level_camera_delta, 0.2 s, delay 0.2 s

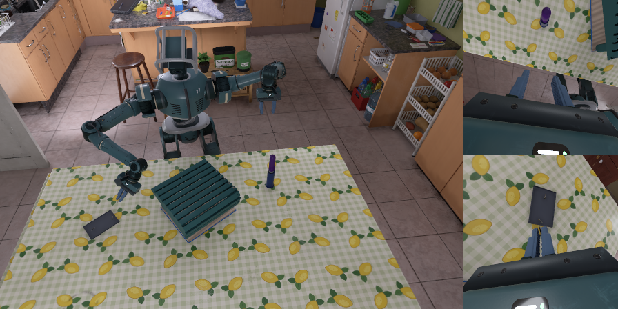R -554 1143 890, -55 79 -27, -80 -42 43, 6. L 159 878 1211, 0 100 0, -99 0 -12, 46. Base. Camera 1283, -1 70 72, 100 2 0

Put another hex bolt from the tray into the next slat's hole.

R582451529528442510494 L500501500500500500500 B500500500
